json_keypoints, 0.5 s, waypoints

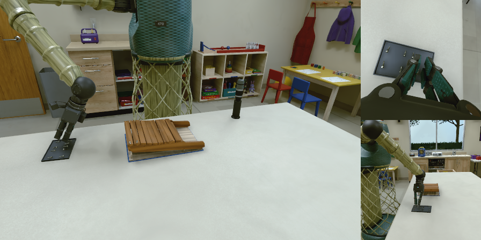R 647 -413 49, 3 -50 -86, -100 -9 2, 12. Base. Camera 1463 4 517, -89 8 -45, 8 100 2
{"arm": {"points": [644.1, -352.2, 152.5, 663.5, -411.1, 48.5, 631.3, -414.0, 49.2]}, "base": [0.0, 0.0, 0.000]}

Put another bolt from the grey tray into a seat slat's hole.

{"arm": {"points": [639.9, -313.2, 119.9, 662.5, -401.4, 40.1, 630.3, -404.3, 40.8]}, "base": [0.0, 0.0, -0.001]}
